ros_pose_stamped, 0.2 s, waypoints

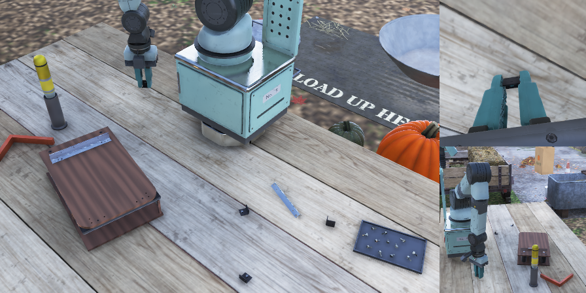R 62 -319 48, 0 0 -100, -62 78 0, 19. Camera 835 708 871, -56 -51 -66, -67 75 -1
pose: {position: {x: 0.0619, y: -0.3195, z: 0.0478}, orientation: {x: 0.329, y: -0.944, z: -0.001, w: 0.000}}
gripper: {position: 0.0187}

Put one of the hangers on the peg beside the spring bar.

pose: {position: {x: 0.1094, y: -0.3157, z: 0.0668}, orientation: {x: 0.258, y: -0.966, z: -0.001, w: 0.000}}
gripper: {position: 0.0000}
